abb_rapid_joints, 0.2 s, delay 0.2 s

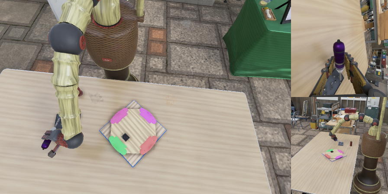R joints 3 71 17 57 -59 59 -123, 716 -237 63, -11 -73 -67, -24 -64 73, 34. Torso joints 359. Base. Camera 858 241 959, -45 4 -89, -7 99 8
MoveAbsJ [2.8,70.9,17.1,56.8,-59.1,58.9,-123.3], vmax, fine, tool0;
g_MoveTo 33.7;
Set_torso [359.3];
Set_base [0.0,0.0,0.0];

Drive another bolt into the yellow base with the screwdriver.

MoveAbsJ [2.7,70.4,17.8,57.6,-59.6,58.5,-122.3], vmax, fine, tool0;
g_MoveTo 20.5;
